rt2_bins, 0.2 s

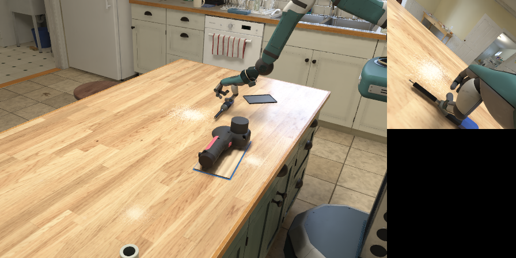R 667 144 65, 21 10 -97, 97 12 22, 4, tips 18 33 106, 18 61 107, 6 43 74. Base. Camera 78 1395 653, 45 -76 -47, -85 -52 4

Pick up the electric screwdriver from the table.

0 131 100 131 116 152 124 245 128 128 128 128 128 128 128 128 128 128 128 128
